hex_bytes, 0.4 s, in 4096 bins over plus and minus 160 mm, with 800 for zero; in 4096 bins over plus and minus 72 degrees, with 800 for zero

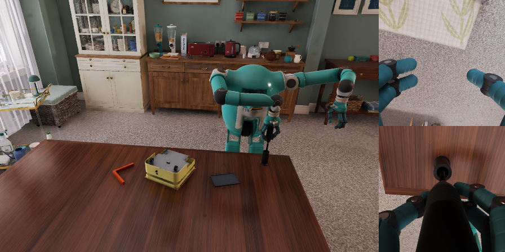R 480 736 1292, -2 100 1, -100 -2 -2, 21, tips 0 -19 146, 12 22 146, -12 16 147. L 847 649 1297, 0 100 0, -8 0 100, 60, tips 0 39 138, 12 -38 138, -12 -38 138. Base. Camera 922, 0 46 89, 100 -1 0

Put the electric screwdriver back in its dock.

8187F6A46800800800F2D80080080080080080080080080080080080080080080086F800800800800800800800800800800800800
